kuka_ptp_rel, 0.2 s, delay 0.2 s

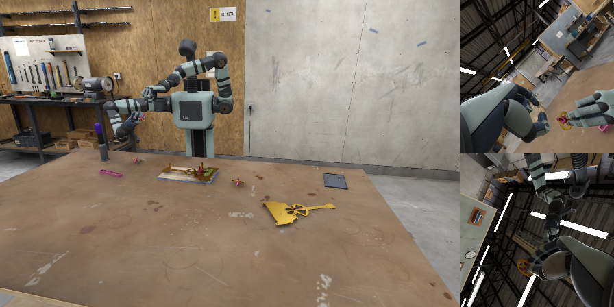R joints 94 68 47 113 -72 -27 -138, 476 -179 264, 79 58 18, -49 44 75, 0, tips 13 34 104, 19 45 105, 4 42 105, -9 36 47. L joints 155 2 70 107 43 12 2, 459 -145 343, 44 -30 -85, -76 38 -53, 8, tips 15 -25 91, 15 -54 92, 5 -37 62, -9 -34 55. Torso joints 604. Base. Camera 1681 362 526, -94 -7 -34, -7 100 0

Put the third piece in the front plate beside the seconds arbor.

R: PTP_REL {A1 0.31, A2 0.04, A3 0.15, A4 0.38, A5 -0.11, A6 0.25, A7 -0.06}
R: SET_thumb({thumb_x -0.3, thumb_y 1.0, thumb_z 0.0})
L: PTP_REL {A1 -0.32, A2 0.13, A3 0.21, A4 -0.44, A5 0.16, A6 -0.14, A7 -0.51}
L: GRIP(8.0)
SET_torso({t1 -3.6})
